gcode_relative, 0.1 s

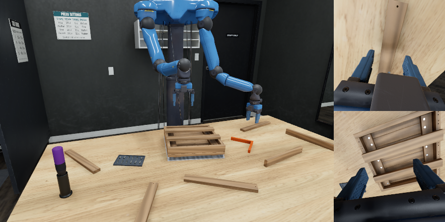R 555 42 1011, 0 0 -100, 0 100 0, 94. L 320 558 825, -1 0 -100, -84 -54 0, 62. Base. Camera 1687 -13 1317, -95 -3 -30, -3 100 -1

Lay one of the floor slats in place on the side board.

T2 G91 G1 X-1.6 Y2.5 Z-1.6
